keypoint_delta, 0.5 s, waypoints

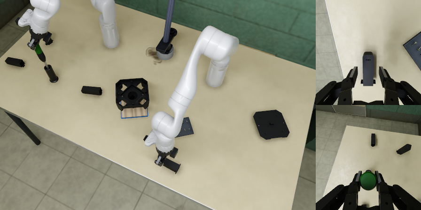R -570 944 911, -49 86 14, 27 0 96, 31. L 35 1154 433, 1 100 -1, 49 0 87, 50. Camera 1987, 0 85 52, 100 -1 0

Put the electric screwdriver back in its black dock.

R500553500509499530492500471 L500500500500500501500500501
